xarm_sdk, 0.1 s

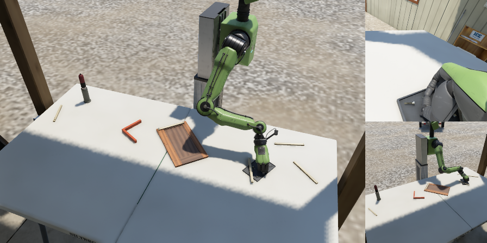R 396 -475 -1, 22 -2 -97, 31 -95 9, 0, tips 17 39 106, 19 52 108, 6 44 69, -10 41 61. Base. Camera 486 -1569 1197, -35 68 -65, 89 45 -1
arm.set_servo_cartesian([396.3, -475.0, -0.9, 175.0, -11.9, 19.2])
arm.set_gripper_position(0)
arm.move_thumb(17.4, 38.7, 105.8)
arm.move_index(19.1, 51.6, 107.7)
arm.move_middle(6.3, 43.8, 68.9)
arm.move_ring(-10.2, 41.1, 61.4)
base.move(0.0, 0.0, 0.0)

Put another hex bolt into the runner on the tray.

arm.set_servo_cartesian([396.3, -475.2, -0.1, 175.0, -11.9, 19.2])
arm.move_thumb(17.6, 40.6, 104.8)
arm.move_index(19.4, 50.0, 106.8)
arm.move_middle(6.2, 43.7, 68.9)
arm.move_ring(-10.2, 41.0, 61.6)
